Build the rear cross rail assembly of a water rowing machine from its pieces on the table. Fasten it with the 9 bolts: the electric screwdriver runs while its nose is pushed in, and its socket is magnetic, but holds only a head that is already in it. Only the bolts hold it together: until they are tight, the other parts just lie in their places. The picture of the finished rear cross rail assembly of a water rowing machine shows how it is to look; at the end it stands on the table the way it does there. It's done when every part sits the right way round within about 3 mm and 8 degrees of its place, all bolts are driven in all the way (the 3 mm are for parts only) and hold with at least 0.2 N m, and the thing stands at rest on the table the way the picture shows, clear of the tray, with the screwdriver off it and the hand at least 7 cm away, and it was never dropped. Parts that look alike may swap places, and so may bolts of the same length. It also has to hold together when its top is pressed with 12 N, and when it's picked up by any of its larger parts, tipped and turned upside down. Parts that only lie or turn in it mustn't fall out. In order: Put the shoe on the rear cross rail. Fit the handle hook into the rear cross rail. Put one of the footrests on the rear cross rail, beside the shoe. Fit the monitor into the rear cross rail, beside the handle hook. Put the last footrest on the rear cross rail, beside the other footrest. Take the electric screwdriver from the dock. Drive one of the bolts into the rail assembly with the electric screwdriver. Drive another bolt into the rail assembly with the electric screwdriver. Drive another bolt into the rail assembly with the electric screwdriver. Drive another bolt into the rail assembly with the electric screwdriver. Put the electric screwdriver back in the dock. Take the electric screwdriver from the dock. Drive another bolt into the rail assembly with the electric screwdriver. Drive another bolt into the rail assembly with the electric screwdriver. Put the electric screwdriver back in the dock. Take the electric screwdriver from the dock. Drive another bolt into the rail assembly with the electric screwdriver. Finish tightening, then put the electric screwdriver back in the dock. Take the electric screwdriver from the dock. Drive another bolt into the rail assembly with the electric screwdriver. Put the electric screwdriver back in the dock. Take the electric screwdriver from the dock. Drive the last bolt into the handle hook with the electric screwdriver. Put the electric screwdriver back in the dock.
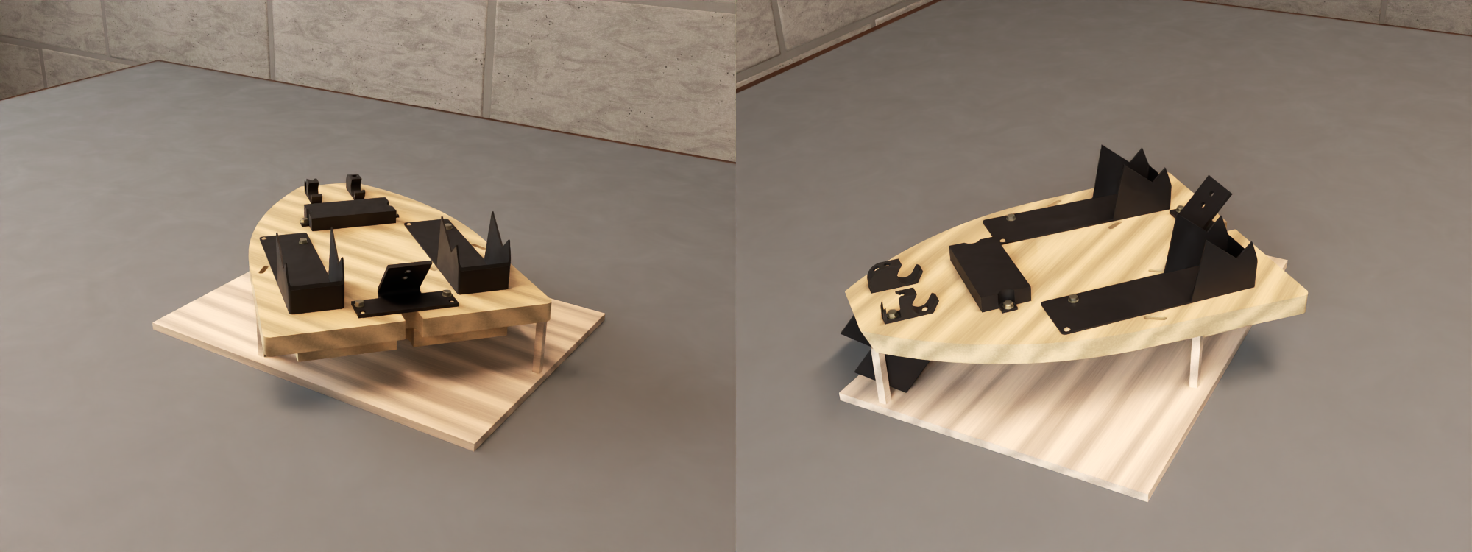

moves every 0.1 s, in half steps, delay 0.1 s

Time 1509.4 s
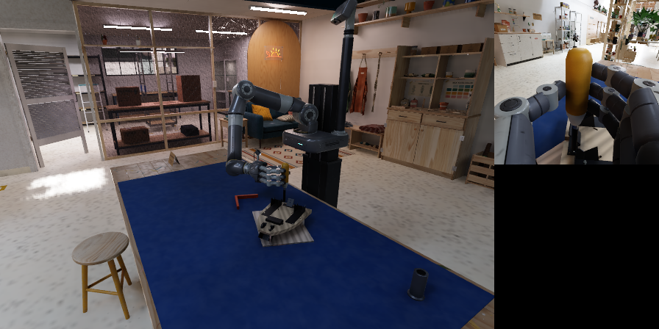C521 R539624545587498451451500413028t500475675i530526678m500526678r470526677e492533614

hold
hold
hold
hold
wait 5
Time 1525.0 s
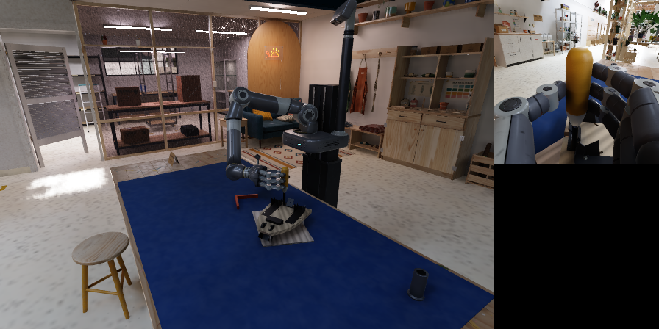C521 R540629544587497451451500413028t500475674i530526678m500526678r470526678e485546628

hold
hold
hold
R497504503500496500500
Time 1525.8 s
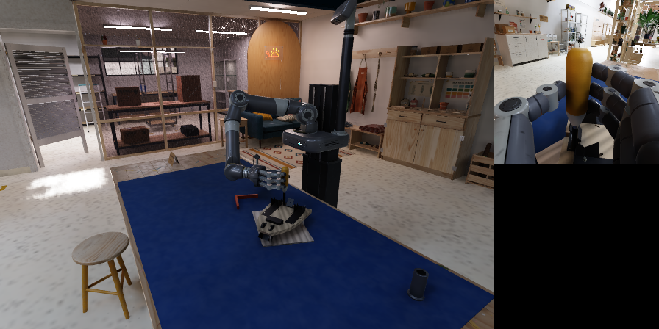C521 R539629544589497455455500411028t500475674i530526678m500526678r470526677e485548630

R498484501
R500478500
R498478501
R498482501
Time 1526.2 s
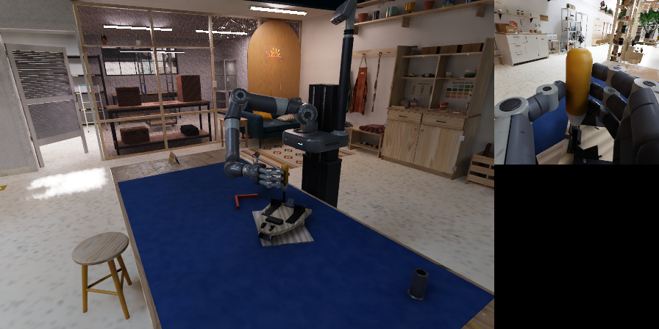C521 R539625545589498455455500411028t500475674i530526678m500526678r470526678e485544631

R500488500
R501494502
hold
hold
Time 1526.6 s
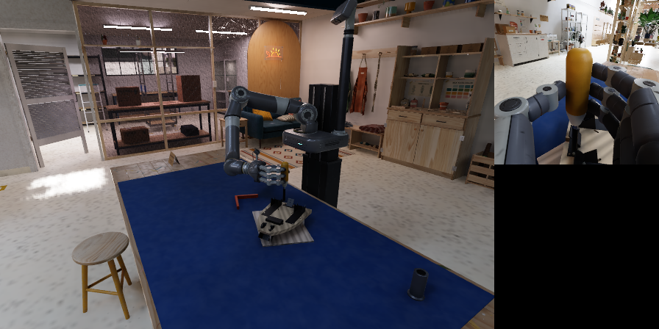C521 R539623545589498455455500411028t500475674i530526678m500526678r470526678e486542631

hold
hold
hold
hold
hold
hold
R500498500
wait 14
Rt500521492
hold
hold
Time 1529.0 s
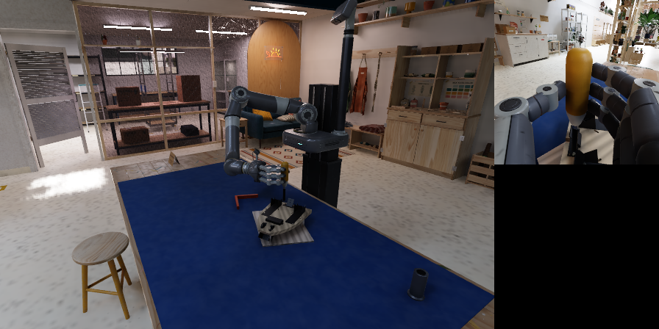C521 R539623545589498455455500411028t500475674i530526678m500526678r470526678e486542631

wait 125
Rr500486495
hold
Rt500521492
hold
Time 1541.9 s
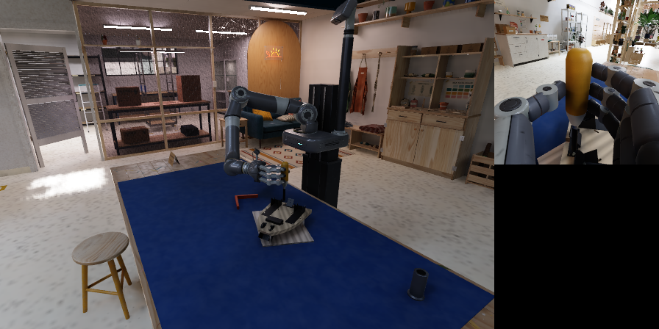C521 R539623545589498455455500411028t500474674i530526678m500526677r470526677e486542631

Rr500487496
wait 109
Rr500488497
hold
hold
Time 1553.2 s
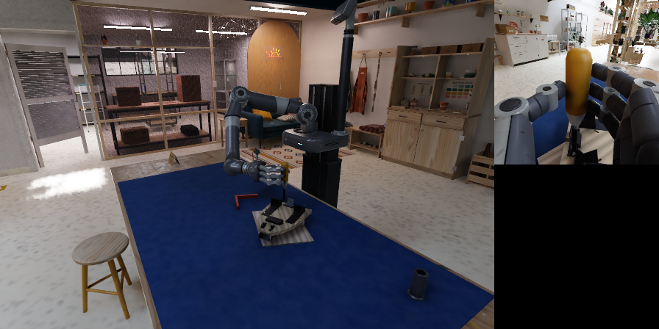C521 R539623545589498455455500411028t500474674i530526677m500526677r470526677e486542631

R500496500r500487496
R498490501
R495482507500498503500
R488476520502496509500
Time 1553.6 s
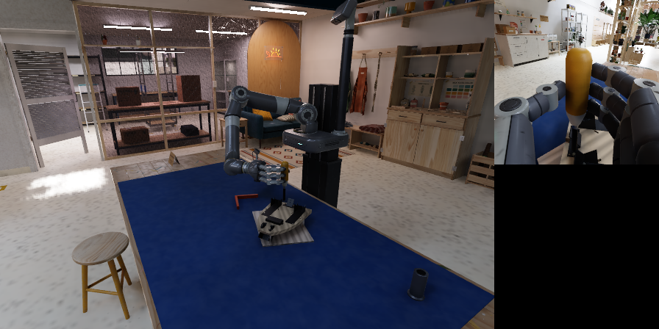C521 R539622545589498455455500411028t500474674i530526677m500526677r470526678e486542631

R478478536503494513500
R463488556504490517500
R452496571505488519500
R447502580502490519500
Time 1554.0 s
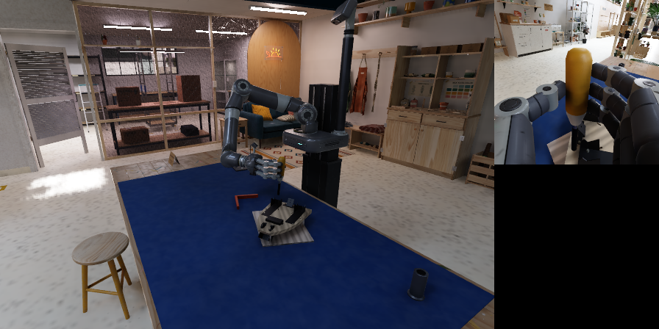C521 R532618555591509460460498408028t500474674i530526677m500526677r470526678e490530637

R449504586501490517500
R450504588503490516500
R455504587504492515500
R457506590501492514500e514480530
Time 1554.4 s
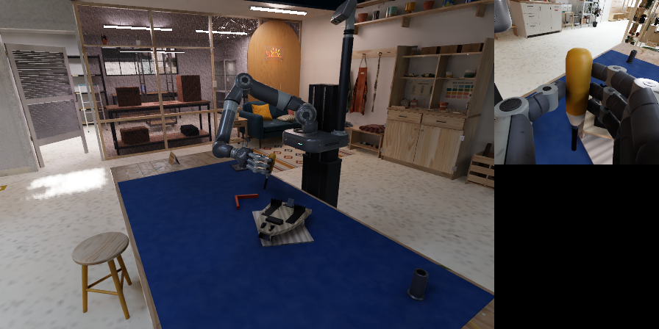C521 R521619574591523466467495406028t500474674i530526677m500526677r470526678e493523646

R460508593500492513500
R461508592502492512500
R463510593502492512500
R467510592502492512500
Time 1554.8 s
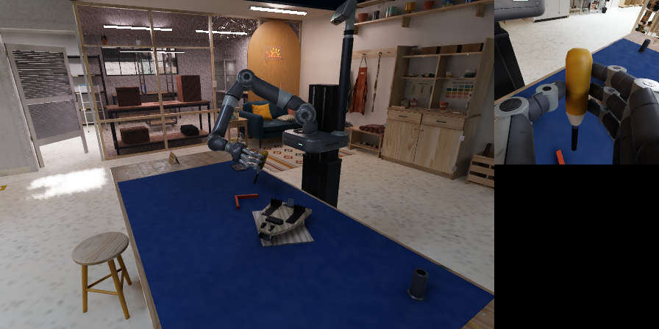C521 R512621595590532471472493404028t500474674i530526677m500526677r470526678e496520654

R471510594502492512500
R474512594502492512500
R477510594500492510500
R479510597500492510500
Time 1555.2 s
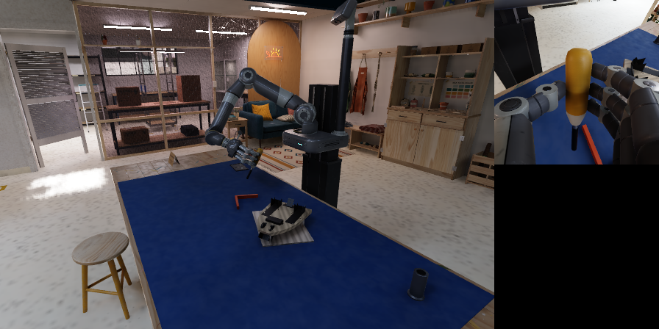C521 R507624613588539475476491403028t500474674i530526677m500526677r470526678e498518660

R481512599499494511500
R482512598499494511500
R485512598502494512500
R488512595502494512500
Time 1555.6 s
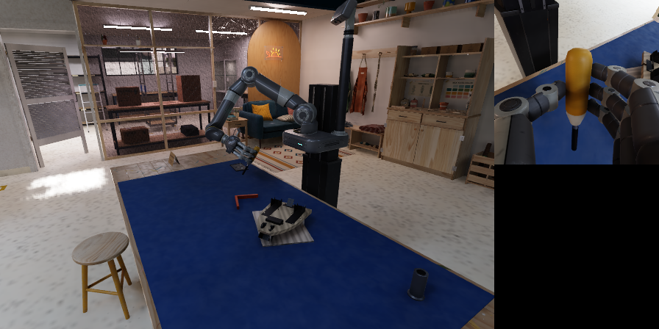C521 R502626635586547478481489402028t500474674i530526677m500526677r470526678e502516668

R491512596500492510500
R491514596500492510500
R492516594500494510500
R495516595500494510500
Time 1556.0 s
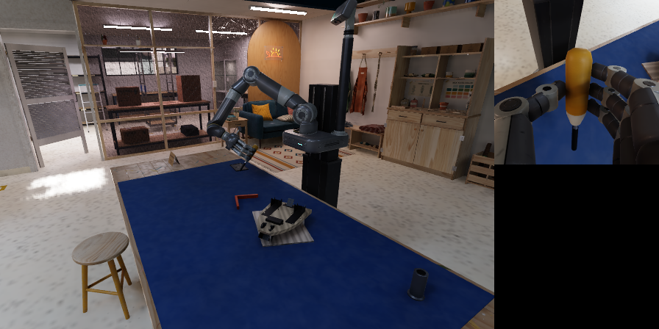C521 R499630659582554483487488402028t500474674i530526677m500526677r470526678e506516677

R498516598499494511500
R502516600500494513500
R506516599502494512500
R509516596500494510500
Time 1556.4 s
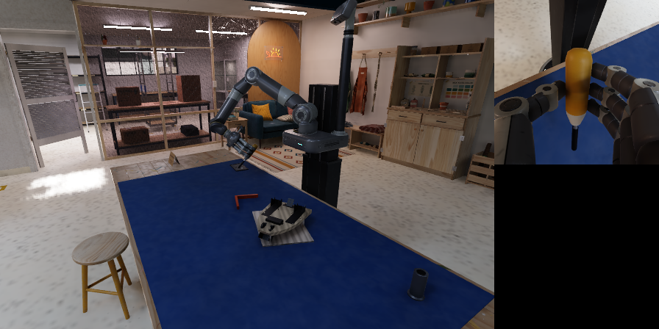C521 R499634681578561485492486401028t500474674i530526677m500526677r470526678e510516684

R511518595499492511500
R514518595500494513500
R516518595500494513500e529504541
R518518594499492514500
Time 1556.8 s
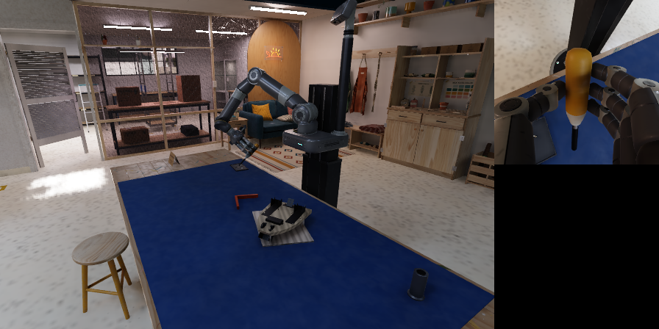C521 R501638700574567488497485401028t500474674i530526677m500526677r470526678e513517689

R518520591499492514500
R521524592499494514500
R524528589499494514500
R524530586499492514500
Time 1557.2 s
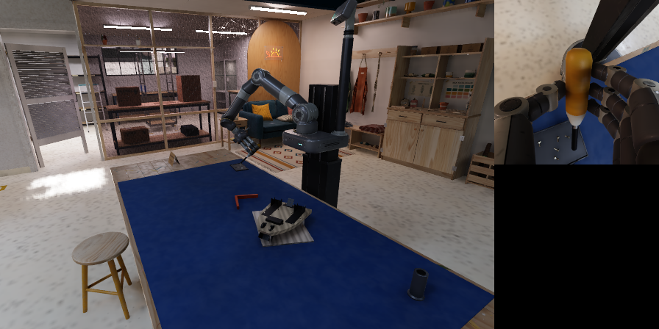C521 R506644721567573490504484401028t500474674i530526677m500526677r470526678e519519698

R523530575499492514500
R520530556499494511500m500489497
R515528540499496508500
R508520519
